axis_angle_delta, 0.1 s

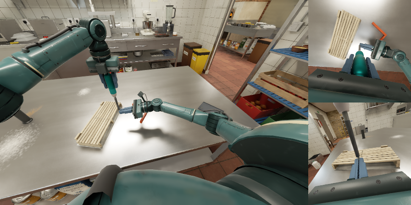R 552 2 97, 27 95 -16, 96 -27 0, 2. L 555 11 273, 1 0 -100, -27 -96 0, 35. Base. Head -21 42. Camera 108 -30 529, 69 -26 -67, -35 -93 0

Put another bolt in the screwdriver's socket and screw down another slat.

right position: 0.0 0.0 -0.1; gripper: 0.0
left position: 0.0 0.0 0.1; gripper: 0.0
base: 0.0 0.0 0.0
